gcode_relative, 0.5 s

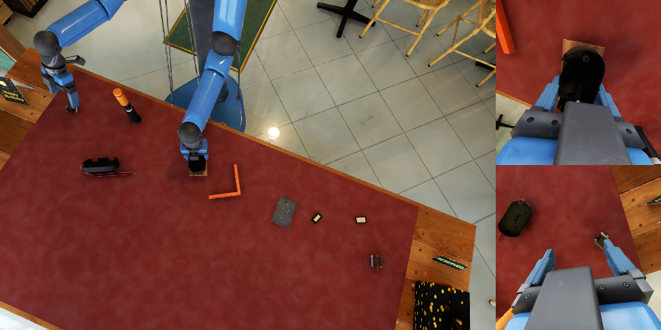R 506 -312 178, 36 -8 -93, -21 -98 0, 94. L 497 221 77, 1 1 -100, 42 -91 0, 66. Base. Camera 801 484 1154, -31 -5 -95, -37 93 7

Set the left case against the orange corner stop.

T2 G91 G1 X4.4 Y12.6 Z-0.6 A-0.1 B0.1 C19.6 S56.5
